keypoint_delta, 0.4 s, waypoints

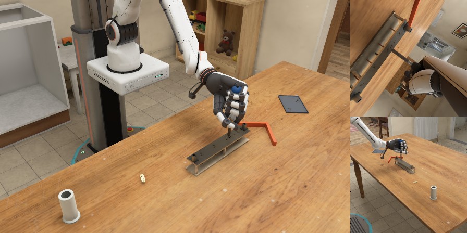R 180 551 803, -12 19 -98, 98 19 -8, 0, tips 49 92 145, 29 59 90, 8 55 91, -14 51 85, -31 48 81. Base. Camera 717, 1 55 84, 100 -1 0

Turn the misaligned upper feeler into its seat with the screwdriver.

R497500501501500500501500500t500500500i500501495m499511496r499511496l500507491 B500499500
